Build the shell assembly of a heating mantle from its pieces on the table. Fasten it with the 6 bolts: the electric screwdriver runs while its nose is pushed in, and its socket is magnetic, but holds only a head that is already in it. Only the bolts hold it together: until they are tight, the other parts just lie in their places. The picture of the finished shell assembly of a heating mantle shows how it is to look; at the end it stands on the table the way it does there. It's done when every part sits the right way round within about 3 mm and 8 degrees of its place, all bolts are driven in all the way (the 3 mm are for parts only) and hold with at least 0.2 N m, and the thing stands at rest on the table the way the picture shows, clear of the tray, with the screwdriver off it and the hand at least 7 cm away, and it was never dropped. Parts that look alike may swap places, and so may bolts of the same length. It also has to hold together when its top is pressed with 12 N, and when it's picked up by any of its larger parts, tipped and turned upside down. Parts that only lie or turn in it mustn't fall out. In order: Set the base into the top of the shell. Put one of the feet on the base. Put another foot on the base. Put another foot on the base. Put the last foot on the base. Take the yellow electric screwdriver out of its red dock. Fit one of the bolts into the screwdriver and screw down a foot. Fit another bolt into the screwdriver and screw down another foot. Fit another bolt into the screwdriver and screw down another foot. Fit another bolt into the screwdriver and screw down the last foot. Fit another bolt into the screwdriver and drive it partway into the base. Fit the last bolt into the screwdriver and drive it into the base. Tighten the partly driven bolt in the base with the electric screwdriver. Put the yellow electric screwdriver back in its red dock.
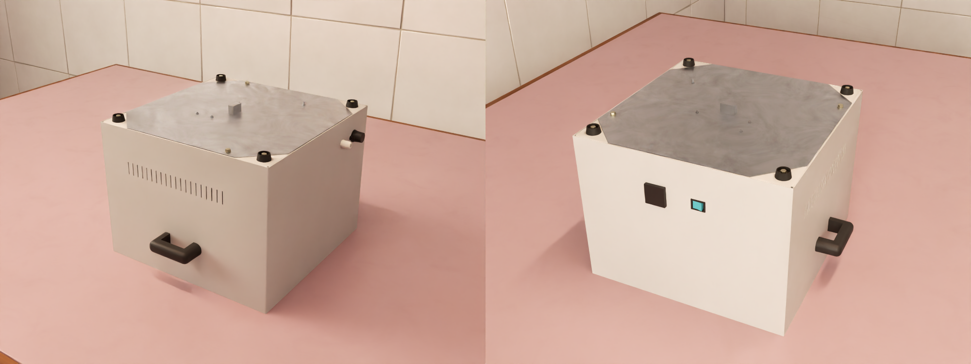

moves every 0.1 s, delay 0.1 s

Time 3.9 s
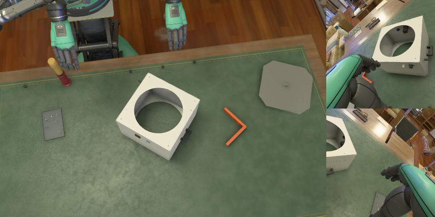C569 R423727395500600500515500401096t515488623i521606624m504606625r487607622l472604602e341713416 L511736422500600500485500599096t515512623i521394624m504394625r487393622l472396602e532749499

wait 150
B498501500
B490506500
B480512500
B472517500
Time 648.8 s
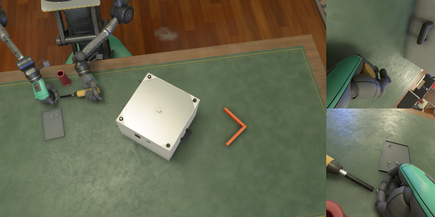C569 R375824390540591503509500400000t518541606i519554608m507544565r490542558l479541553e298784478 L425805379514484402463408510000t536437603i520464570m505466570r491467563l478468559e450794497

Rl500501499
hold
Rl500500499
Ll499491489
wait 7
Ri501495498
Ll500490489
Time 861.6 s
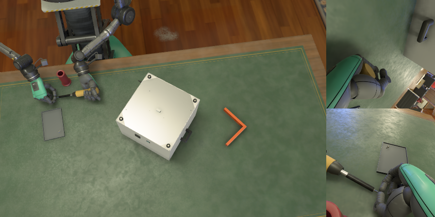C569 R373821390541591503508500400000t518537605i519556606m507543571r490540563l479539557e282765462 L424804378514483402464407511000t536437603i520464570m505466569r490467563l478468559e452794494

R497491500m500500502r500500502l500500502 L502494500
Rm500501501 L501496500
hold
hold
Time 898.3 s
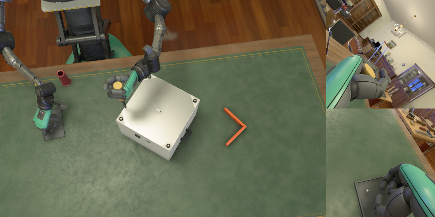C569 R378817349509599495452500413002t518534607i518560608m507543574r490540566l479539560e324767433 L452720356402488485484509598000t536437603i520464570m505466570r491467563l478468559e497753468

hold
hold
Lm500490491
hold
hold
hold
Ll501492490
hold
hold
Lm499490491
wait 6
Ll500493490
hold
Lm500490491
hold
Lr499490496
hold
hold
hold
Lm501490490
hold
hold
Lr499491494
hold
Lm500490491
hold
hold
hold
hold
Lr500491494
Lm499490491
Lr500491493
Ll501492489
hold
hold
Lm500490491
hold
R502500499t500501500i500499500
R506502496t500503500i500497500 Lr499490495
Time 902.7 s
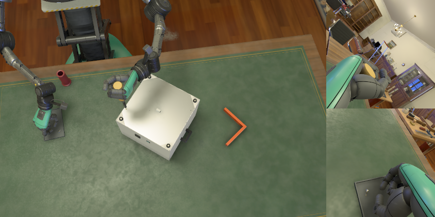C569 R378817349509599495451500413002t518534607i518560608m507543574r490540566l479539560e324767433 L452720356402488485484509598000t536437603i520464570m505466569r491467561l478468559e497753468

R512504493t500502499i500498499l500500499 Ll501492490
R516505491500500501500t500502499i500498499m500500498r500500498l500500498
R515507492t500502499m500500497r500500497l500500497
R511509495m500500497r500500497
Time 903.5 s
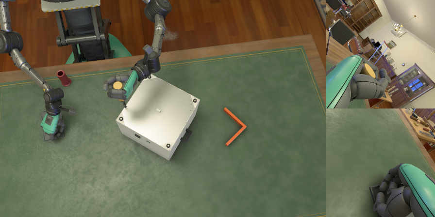C569 R385822345508600495451500413000t518538605i519557607m507544569r490540562l478540556e334766431 L452720356402488485484509598000t536437603i520464570m505466570r491467562l478468559e497753468

Rt500501500i500499500
hold
Ri500499500
R500500500t500501500
R500501500i500499500
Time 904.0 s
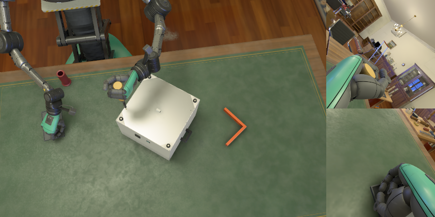C569 R386822345508600495451500413000t518539606i519555607m507543568r490541561l478540555e334766431 L452720356402488485484509598000t536437603i520464570m505466570r491467562l478468559e497753468

R500502500 Lm501490491
R500503501t500501500i500499500
R500503501
R500499500
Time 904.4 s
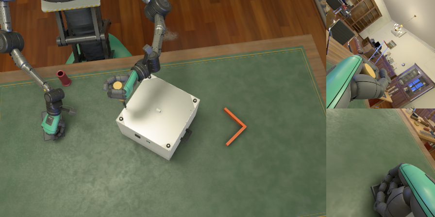C569 R386823345508600495451499413000t518540606i519555607m507543568r490541561l478540555e334766432 L452720356402488485484509598000t536437603i520464570m506466570r491467562l478468559e497753468

R500499501i500499500
Rt500501500
hold
Ri500499500 Lm500490490
hold
R499500500i500498499 Ll500493489
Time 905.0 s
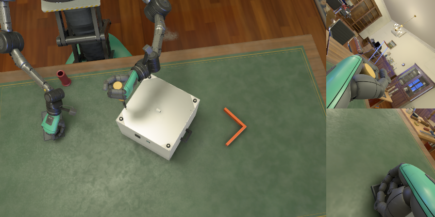C569 R386823345508600495451500413000t518540606i519554607m507543568r490541561l478540555e334766432 L452720356402488485484509598000t536437603i520464570m506466570r491467562l478468559e497753468

R498500501t500501499 Lm499490491
R497500502
R496500503i500499500
R496500502t500501500
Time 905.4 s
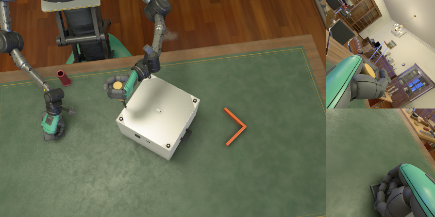C569 R385823345508600495451500413000t518541605i519553607m507543568r490541561l478540555e334766432 L452720356402488485484509598000t536437603i520464570m505466569r491467563l478468559e497753468

R496500502
R496500503
R496500503 Lm500490491
R496500503 Lr499491494
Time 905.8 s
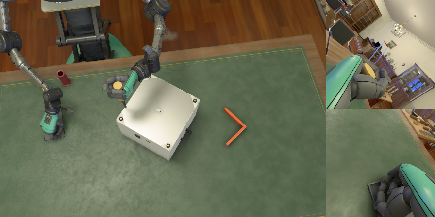C569 R383823346508600495451500413000t518541606i519553607m507543568r490541561l478540555e331767433 L452720356402488485484509598000t536437603i520464570m505466569r491467563l478468559e497753468

R496500502 Ll501492490
R496500502
R496500502
R496501503
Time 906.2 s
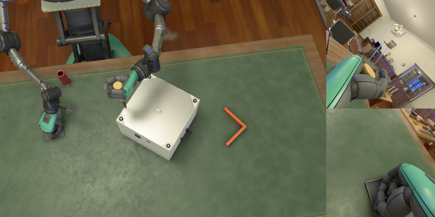C569 R382823347508600495452500413000t518541606i519553607m507543568r490541561l478540555e329768433 L452720356402488485484509598000t536437603i520464570m505466569r490467563l478468559e497753468

hold
hold
Lr499491493
R499500501
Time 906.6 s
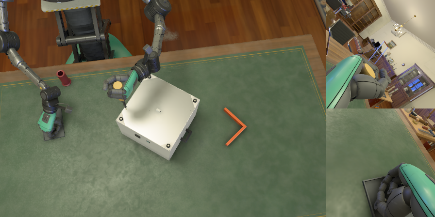C569 R381823348508600495451499413000t518541606i519553607m507543568r490541561l478540555e329768433 L452720356402488485484509598000t536437603i520464570m505466569r490467563l478468559e497753468

Rt500501500
Li502492486
hold
hold
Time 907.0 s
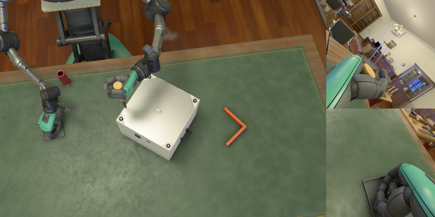C569 R381823348508600495451500413000t518541606i519553607m507543568r490541561l478540555e328768433 L452720356402488485484509598000t536437603i520464570m505466569r490467563l478468559e497753468

Rt500499500i500501500m500500502r500500501l501499501 Lr500491494
Rt499495500i499504500m500499503r500500502l501499503 Li501492486m501490491
Rt499493501i499506501m500499504l500498503
Ri499506501r500500502
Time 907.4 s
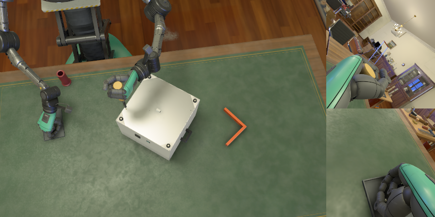C569 R381823348508600495451500413000t517538605i519556607m507543571r490541563l479539558e328768433 L452720356402488485484509598000t536437603i520464570m506466569r491467563l478468559e497753468

Rt500495501i499505501m499500502r500500502l500500502
Rt500496501i499504501m499501502r500500502
R500499500r500500502 Lm500490491
R500497500 Lr499491493l500492490
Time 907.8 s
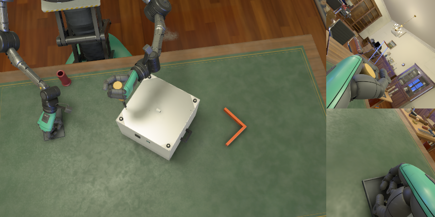C569 R381823348508600495451500413004t517533606i518560608m506543574r490541565l479539559e328768433 L452720356402488485484509598000t536437603i520464570m506466569r491467563l478468559e497753468

R501493501r500499501
R501490501t501502499i501497499m500500498r500499499l500500499
Rt501503499m500500497r500500497l500500497 Lm499490491
R500497500m500500497r500500497
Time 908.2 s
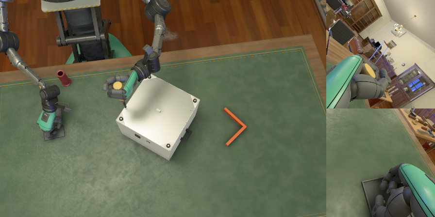C569 R381821348508600495451500413003t518534606i519559607m506543572r490540564l479539558e328768433 L452720356402488485484509598000t536437603i520464570m506466569r491468561l478468559e497753468

Rm500500497r500500497
Rt499500501i499501501m500500502r500500502l500500502
Rr500500502l500500502 Lr500490495
Rm500500502
R498498501t500499500m500500502r500500502l500500501
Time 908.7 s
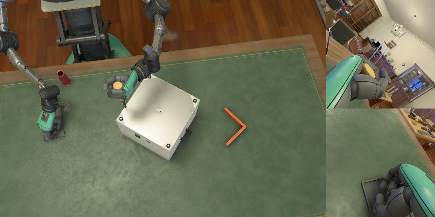C569 R381821348508600495451500413002t517535607i518559608m506543573r490540564l479539559e328768433 L452720356402488485484509598000t536437603i520464570m505466569r491467562l478468559e497753468

R494497503
R489494506500501500500
R485491509 Lr499490496
R484491508 Lm500490491
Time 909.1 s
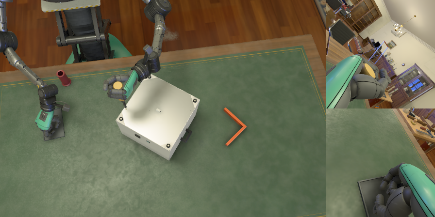C569 R379819349508600495451499413002t517534607i518560608m506543574r490540566l478539559e325768434 L452720356402488485484509598000t536437603i520464570m505466569r491467562l478468559e497753468

R488494506500500499500
R494497503
R497499502
hold
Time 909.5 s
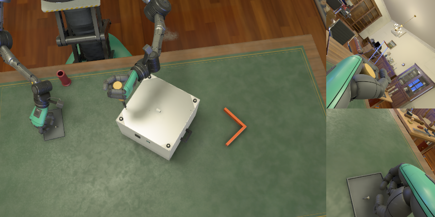C569 R374817351509599495451500413002t517534607i518560608m506543574r490540566l478539559e319769436 L452720356402488485484509598000t536437603i520464570m505466570r491467562l478468559e497753468

R500499500
hold
hold
hold
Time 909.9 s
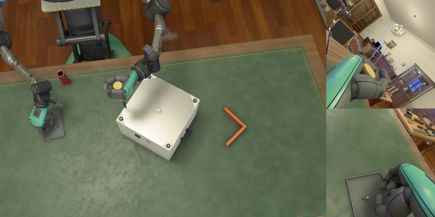C569 R374817351509599495451500413002t517534607i518560608m506543574r490540566l478539559e319768436 L452720356402488485484509598000t536437603i520464570m506466570r490467563l478468559e497753468

hold
Lm501490491r498490496
hold
hold
Li501492486
Lm500490491
hold
Lr500491494
hold
hold
hold
hold
Lr499491494
Lm499490491
hold
Lr500491493
hold
hold
hold
Lm500490491
hold
Lr499490495
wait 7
Lr499490496
hold
hold
Lm501490491
hold
hold
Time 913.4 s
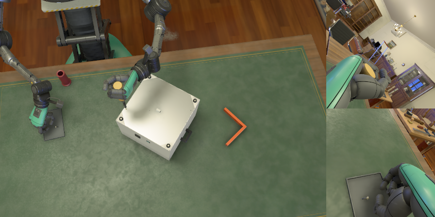C569 R374817351509599495451500413002t517534607i518560608m506543574r490540566l478539559e319768436 L452720356402488485484509598000t536437603i520464570m506466569r491467563l478468559e497753468

hold
Lr499491494
hold
Lm500490491
hold
hold
Lr500491493
Lm499490490
hold
hold
Lm500490491
hold
hold
Lr499490495
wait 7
Lr499490496
hold
hold
hold
hold
hold
hold
Lr499491494
hold
hold
hold
hold
hold
Lr500491493
hold
hold
hold
R500500501500498500500
R501500500500495500500
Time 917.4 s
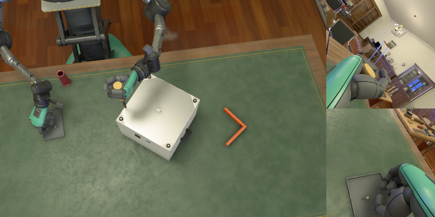C569 R374817351509599495451500413002t517534607i518560608m506543574r490540566l478539559e319768436 L452720356402488485484509598000t536437603i520464570m505466569r491468562l478468559e497753468

R504502500500489500500
R506503501500484500500
R506503501500481500500 Lr499490495
R506503501499481500500
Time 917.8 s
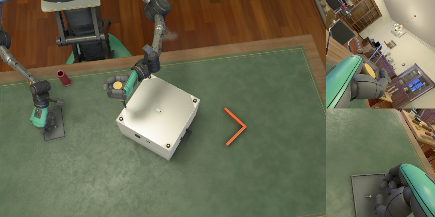C569 R376818351509600497467500406002t517534607i518560608m506543574r490540566l478539559e316768436 L452720356402488485484509598000t536437603i520464570m505466569r491468562l478468559e497753468

R506503501499481500500e488495501
R506503502500480500500 Lm501490491
R505502501500480500500
R505503501500481499500
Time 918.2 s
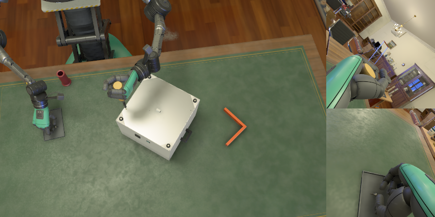C569 R378819352509600499495499400002t517534607i518560608m506543574r490540566l478539559e312766436 L452720356402488485484509598000t536437603i520464570m506466570r491467562l478468559e497753468

R505503500500486499500 Lr499490496
R504505500500491500500 Lm500490491
R503506501500495500500
R501504501
